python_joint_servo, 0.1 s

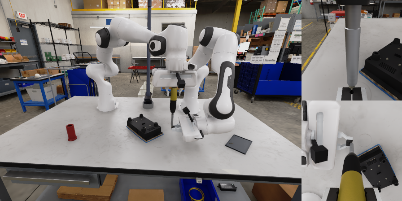R joints 38 32 12 78 -7 70 41, 544 164 300, 0 0 -100, 17 -98 0, 30. L joints -22 35 22 126 78 73 22, 546 176 115, 0 -99 -13, -100 0 0, 2. Camera 1169 94 487, -94 -6 -34, -6 100 1
right.servo_j([0.671, 0.562, 0.208, 1.363, -0.119, 1.227, 0.714])
right.gripper.move(0.030)
left.servo_j([-0.389, 0.616, 0.377, 2.208, 1.370, 1.271, 0.388])
left.gripper.move(0.002)

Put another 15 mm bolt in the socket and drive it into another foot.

right.servo_j([0.672, 0.567, 0.208, 1.361, -0.119, 1.225, 0.714])
right.gripper.move(0.001)
left.gripper.move(0.000)
